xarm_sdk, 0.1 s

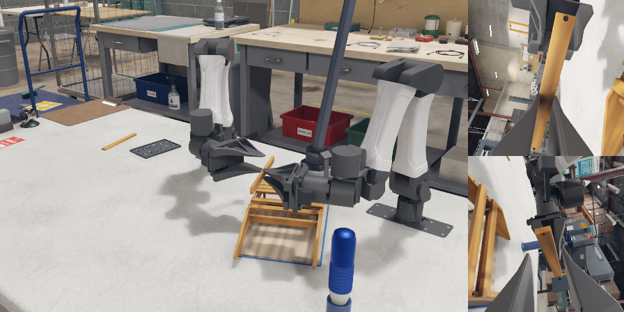R 290 16 158, 18 98 -1, 1 1 100, 36. L 338 73 160, 36 -93 0, -1 0 -100, 15. Camera 1151 657 618, -71 -59 -38, -64 77 -2
right.set_servo_cartesian([289.8, 16.3, 157.5, 90.6, -0.7, 169.4])
right.set_gripper_position(409)
left.set_servo_cartesian([337.6, 73.0, 159.6, -90.2, -0.5, -158.8])
left.set_gripper_position(172)

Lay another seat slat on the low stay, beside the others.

right.set_servo_cartesian([289.7, 16.2, 157.6, 90.6, -0.7, 169.4])
right.set_gripper_position(412)
left.set_servo_cartesian([337.3, 73.0, 157.7, -90.2, -0.6, -158.9])
left.set_gripper_position(58)
